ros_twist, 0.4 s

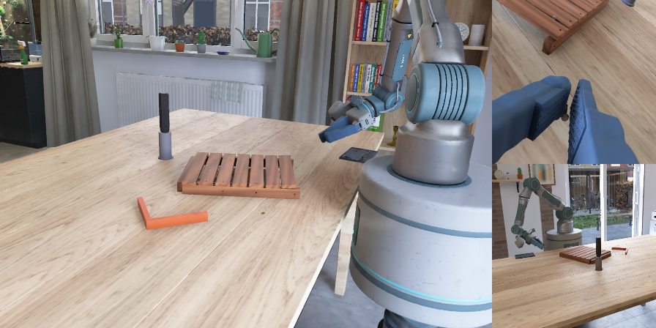R 336 -327 79, 66 56 -50, 67 -74 6, 6. Base. Camera 66 942 405, 37 -87 -32, -92 -40 3

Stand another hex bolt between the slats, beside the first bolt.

twist: {linear: {x: 0.104, y: 0.192, z: 0.006}, angular: {x: 0.07, y: 0.12, z: 1.28}}
gripper: {position: 0.008}
cmd_vel: {linear: {x: 0.000, y: 0.000}, angular: {z: 0.000}}
